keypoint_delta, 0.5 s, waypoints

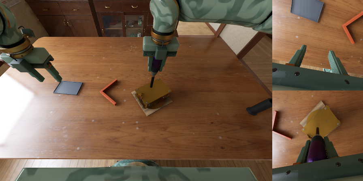R 78 303 325, -1 100 0, 100 1 0, 34. L -337 309 274, 0 100 0, 100 0 0, 60. Base. Head 0 55. Camera 532, 0 82 57, 100 0 0

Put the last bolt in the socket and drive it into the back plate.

R581503496536500499468499499 L500500500 B500500500
